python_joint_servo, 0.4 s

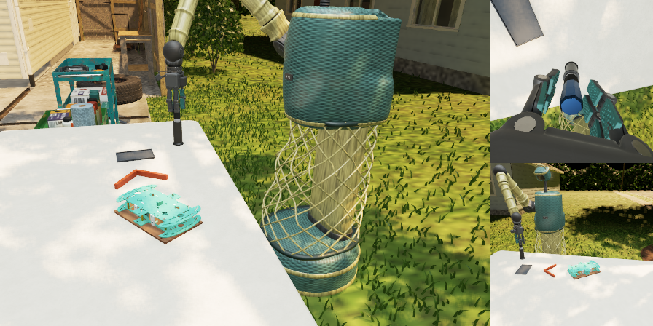R joints 140 15 18 116 138 35 82, 659 -163 173, -1 1 -100, -65 -76 0, 52. Torso joints 633. Base. Camera 1074 1387 599, -40 -82 -40, -90 43 3
arm.servo_j([2.437, 0.262, 0.317, 2.023, 2.407, 0.609, 1.433])
arm.gripper.move(0.052)
torso.move(0.633)
base.move(0.000, 0.000, 0.000)

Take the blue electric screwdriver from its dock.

arm.servo_j([2.436, 0.263, 0.319, 2.020, 2.409, 0.614, 1.431])
arm.gripper.move(0.000)
